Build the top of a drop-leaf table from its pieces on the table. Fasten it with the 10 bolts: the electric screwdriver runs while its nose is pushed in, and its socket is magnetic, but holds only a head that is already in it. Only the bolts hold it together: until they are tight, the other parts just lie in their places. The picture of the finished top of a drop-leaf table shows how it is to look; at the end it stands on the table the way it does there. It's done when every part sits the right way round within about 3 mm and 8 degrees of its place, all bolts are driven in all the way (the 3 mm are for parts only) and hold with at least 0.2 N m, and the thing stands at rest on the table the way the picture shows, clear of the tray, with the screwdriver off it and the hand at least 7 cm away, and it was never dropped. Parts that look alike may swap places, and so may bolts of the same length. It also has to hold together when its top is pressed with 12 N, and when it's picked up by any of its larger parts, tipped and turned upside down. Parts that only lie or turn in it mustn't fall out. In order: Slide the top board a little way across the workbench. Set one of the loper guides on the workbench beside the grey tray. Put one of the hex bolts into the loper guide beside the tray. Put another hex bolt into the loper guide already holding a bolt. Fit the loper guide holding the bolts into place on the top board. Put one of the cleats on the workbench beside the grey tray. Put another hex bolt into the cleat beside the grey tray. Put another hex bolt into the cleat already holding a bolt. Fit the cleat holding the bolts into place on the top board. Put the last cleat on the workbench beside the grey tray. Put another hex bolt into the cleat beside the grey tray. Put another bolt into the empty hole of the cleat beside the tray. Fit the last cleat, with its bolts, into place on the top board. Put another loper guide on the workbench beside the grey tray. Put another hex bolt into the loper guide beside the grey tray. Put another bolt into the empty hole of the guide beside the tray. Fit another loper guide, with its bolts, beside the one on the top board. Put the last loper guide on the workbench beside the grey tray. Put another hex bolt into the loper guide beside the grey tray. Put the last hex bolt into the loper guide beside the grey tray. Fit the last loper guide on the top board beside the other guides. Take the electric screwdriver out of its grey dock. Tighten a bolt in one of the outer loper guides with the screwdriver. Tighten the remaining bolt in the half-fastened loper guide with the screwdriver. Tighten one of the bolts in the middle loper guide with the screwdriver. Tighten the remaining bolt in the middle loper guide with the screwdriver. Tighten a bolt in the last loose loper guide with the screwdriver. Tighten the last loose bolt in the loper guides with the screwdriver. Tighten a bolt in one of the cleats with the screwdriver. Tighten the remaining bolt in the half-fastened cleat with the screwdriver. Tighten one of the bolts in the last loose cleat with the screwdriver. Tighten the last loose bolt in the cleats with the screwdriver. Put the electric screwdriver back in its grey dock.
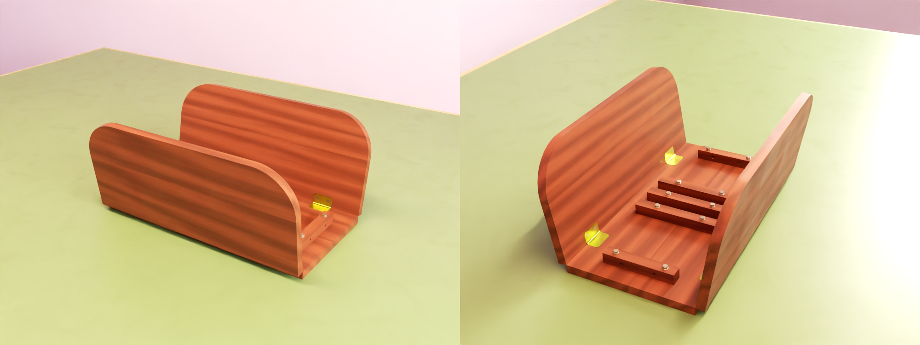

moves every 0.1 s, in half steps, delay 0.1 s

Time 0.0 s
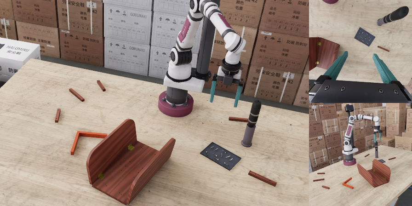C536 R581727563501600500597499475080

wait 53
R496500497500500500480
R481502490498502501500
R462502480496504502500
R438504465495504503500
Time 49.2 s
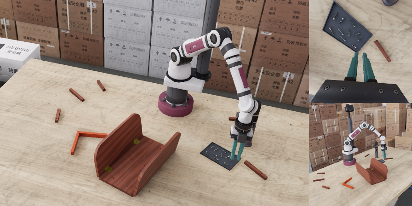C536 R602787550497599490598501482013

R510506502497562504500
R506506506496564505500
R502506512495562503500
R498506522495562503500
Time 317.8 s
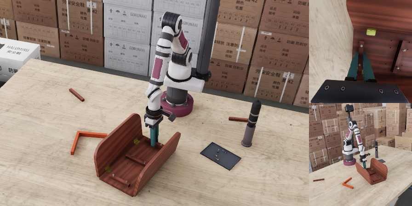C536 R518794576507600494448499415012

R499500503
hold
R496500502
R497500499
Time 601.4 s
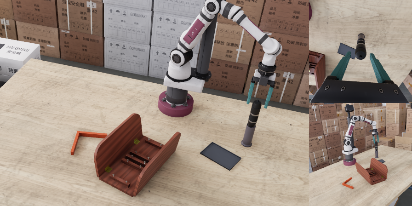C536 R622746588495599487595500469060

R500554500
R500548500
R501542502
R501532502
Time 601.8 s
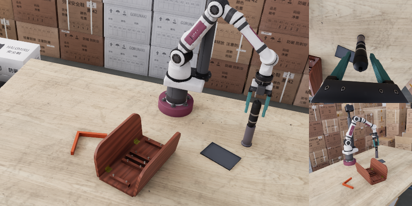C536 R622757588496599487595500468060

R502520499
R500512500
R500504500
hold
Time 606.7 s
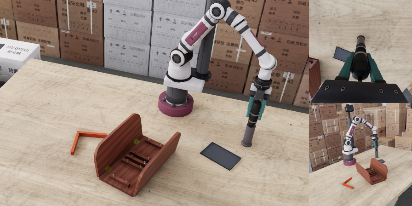C536 R622761588496599487595500468038

R500444500
R500434500
R500432500
R500430500
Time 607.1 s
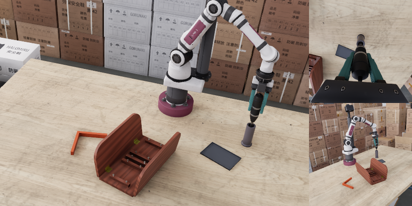C536 R622751588496599487595500469038

R500430500
R502432499
R502432499
R486442496
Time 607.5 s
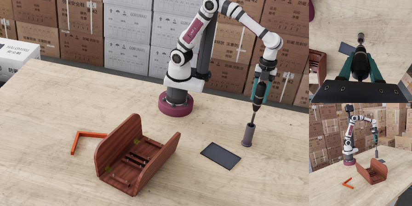C536 R622737588496599487595500469038

R464454488
R436464478500502500500
R411466470
R397468465500502500500
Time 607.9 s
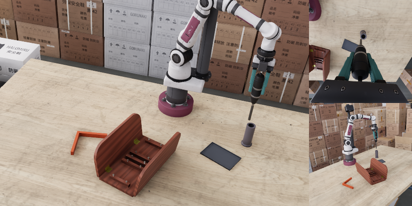C536 R615727586497599487595499468038

R393472462
R392474463499504503500
R390474464
R391474466
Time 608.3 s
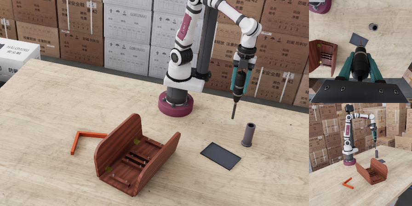C536 R594721578498599488594498467038

R391476466499502503500
R392480465
R395482465499504503500
R408484468
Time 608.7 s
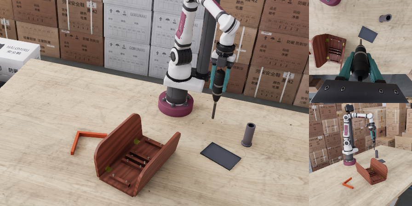C536 R572717571498599488594498466038

R422486474
R445490482
R464492488
R483496493
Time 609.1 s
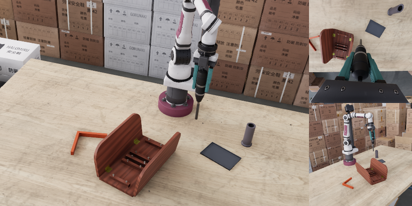C536 R556714565497599487594498465038

R494498497
hold
hold
hold
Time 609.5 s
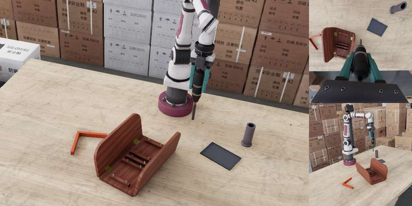C536 R554714564496599487593499465038

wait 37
R492500498
R478502493
R456508485500502500500
R433516477
R417526472
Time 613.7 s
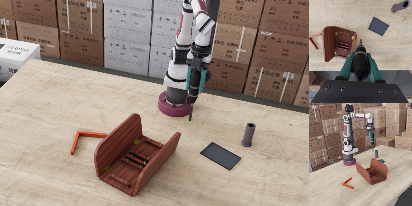C536 R549715563497599487593499464038

R411534470499502503500
R411540470
R414546471499502503500
R420556473
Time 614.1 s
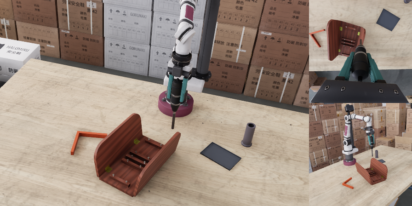C536 R532722557497599487593498463038

R429566477501502502500
R442574481
R456582485
R472578490
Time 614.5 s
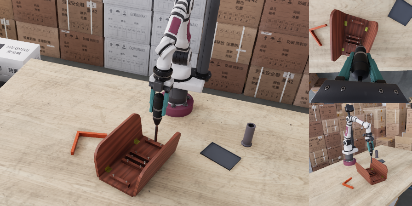C536 R517736551496599488593499462038

R486564496
R496544500
R500530500
R501520502
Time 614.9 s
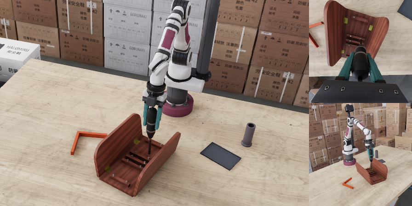C536 R513750550496599488593499462038

R501512502
hold
hold
hold
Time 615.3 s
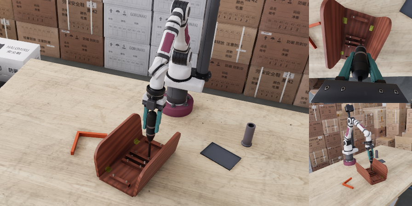C536 R513753550495599488593500462038

R500498500
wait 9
R500498500
R500502500
R500504500
R500504500
R500504500
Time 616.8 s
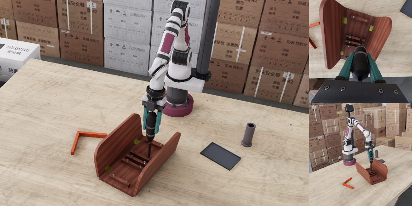C536 R513754550495599488593500462038

R500506500
R500508500
hold
R501502502
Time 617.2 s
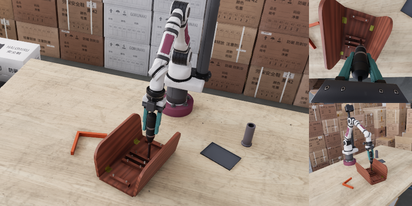C536 R513755550495599488593500462038

hold
R501506502
hold
hold
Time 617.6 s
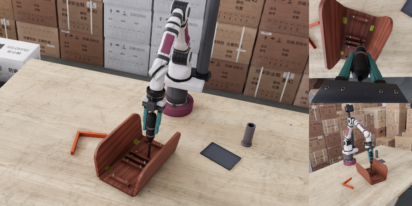C536 R513755550495599487593500462038

hold
hold
R500504500
hold
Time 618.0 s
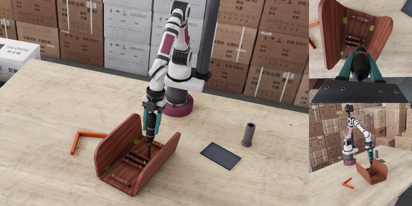C536 R513755550495599487593500462038

R500506500
hold
hold
hold
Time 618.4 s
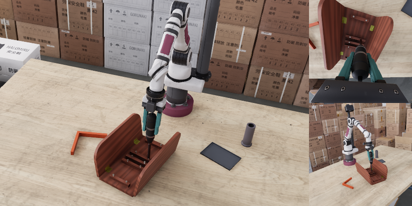C536 R513756550495599487593500462038

hold
R501506502
hold
hold
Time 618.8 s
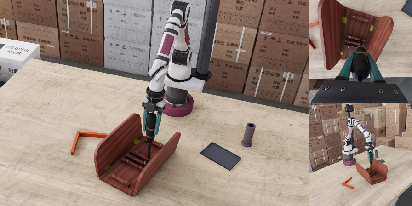C536 R513756550495599487593500462038

hold
R500506500
hold
hold
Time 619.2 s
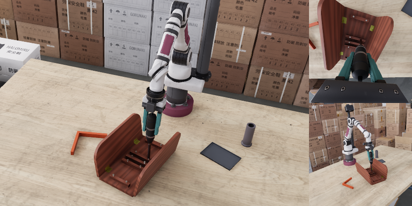C536 R513756550495599487593500462038

hold
hold
hold
hold
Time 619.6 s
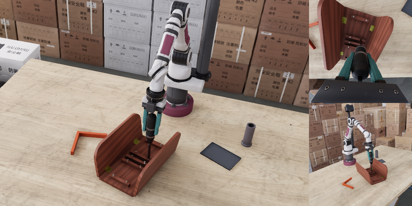C536 R513756550495599487593500462038

hold
R500506500
hold
hold
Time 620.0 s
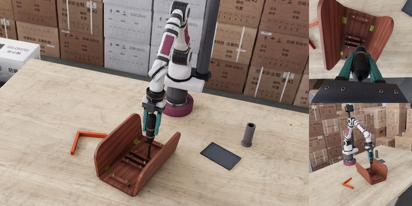C536 R513756550495599487593500462038

hold
R501506502
hold
hold
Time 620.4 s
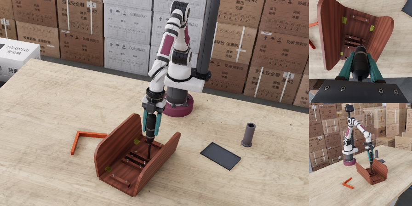C536 R513756550495599487593500462038

R500506500
hold
hold
R501506502
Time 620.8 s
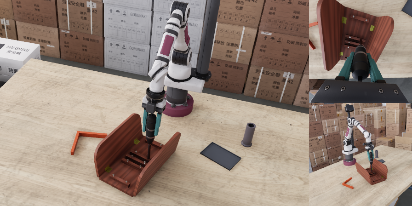C536 R513757550495599487593500462038

hold
hold
R500506500
hold
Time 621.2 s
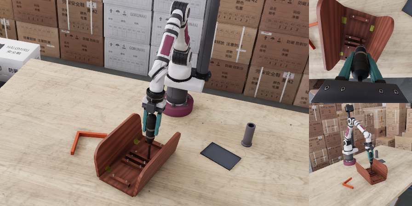C536 R513757550495599487593500462038

hold
hold
hold
hold
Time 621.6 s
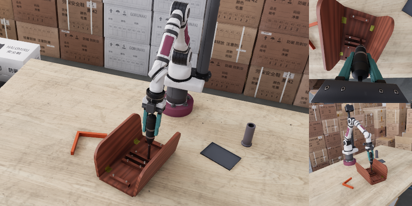C536 R513757550495599487593500462038

hold
hold
R501508502
hold
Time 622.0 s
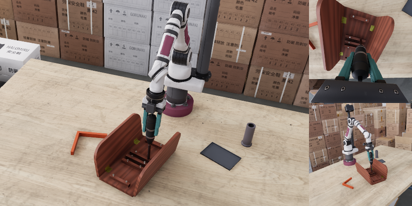C536 R513757550495599487593500462038

R500508500
R500508500
hold
hold
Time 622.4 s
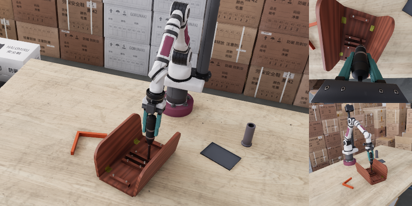C536 R513757550495599487593500462038

R501508502
hold
hold
hold
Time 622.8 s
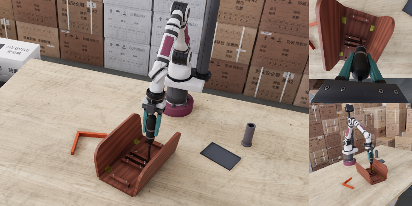C536 R513758550495599487593500463038

R500508500
hold
hold
hold
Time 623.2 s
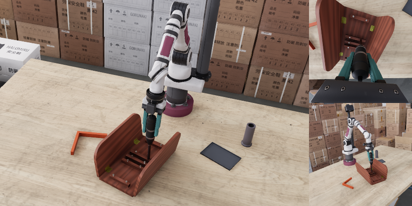C536 R513758550495599488593500462038

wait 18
R501504502
R501480502
R500460500
R500464500
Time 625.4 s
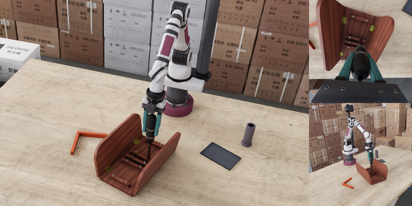C536 R513756550495599487593500462038

R496480502
R488492507
R476494515
R468496521
